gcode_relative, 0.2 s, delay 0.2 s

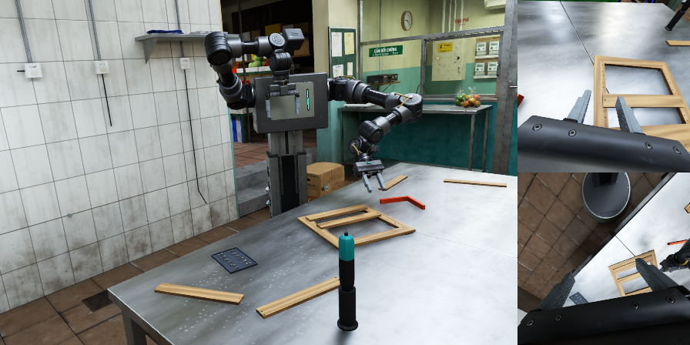R 376 -89 412, -1 1 -100, -7 100 1, 110. L 591 226 113, 77 3 -64, 4 -100 0, 45. Base. Camera 1986 -375 588, -96 10 -25, 12 99 -7

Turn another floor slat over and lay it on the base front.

T1 G91 G1 X1.4 Y8.3 Z-0.3 A-0.3 B-0.3 C1.2 S110.0
T2 G91 G1 X-5.9 Y12.6 Z0.0 A0.0 B0.0 C1.1 S45.4
M100 (base) 0.0 0.0 6.5
